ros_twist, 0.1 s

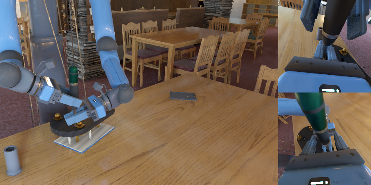R 525 -109 216, 9 86 -50, 99 -15 -7, 60. L 517 -132 138, -13 -95 -28, -99 12 7, 14. Base. Camera 1291 -403 573, -74 55 -38, 58 81 3

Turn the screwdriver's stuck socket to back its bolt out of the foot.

right_twist: {linear: {x: 0.000, y: 0.000, z: 0.000}, angular: {x: 0.00, y: 0.00, z: 0.00}}
right_gripper: {position: 0.060}
left_twist: {linear: {x: 0.007, y: -0.003, z: 0.001}, angular: {x: 0.00, y: -0.05, z: 0.30}}
left_gripper: {position: 0.000}
cmd_vel: {linear: {x: 0.000, y: 0.000}, angular: {z: 0.00}}
